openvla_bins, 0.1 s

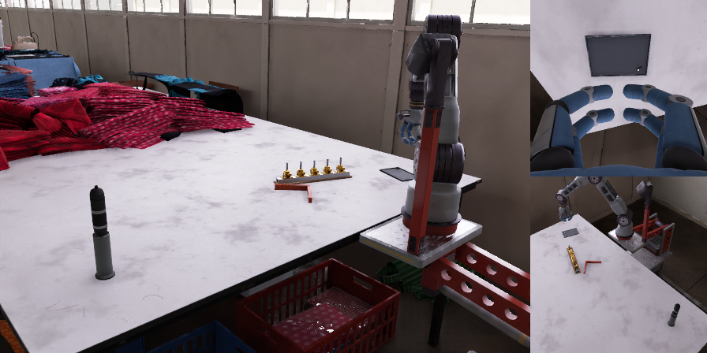R 599 -130 1965, -1 95 33, -40 -30 86, 12, tips 18 -14 131, 18 14 131, -18 14 130, -18 -14 130. Base. Camera 635, 2 -94 -33

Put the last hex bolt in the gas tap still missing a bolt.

126 130 130 128 121 126 24 128 128 128 128 128 128 128 128 128 128 128 128 128 128 128
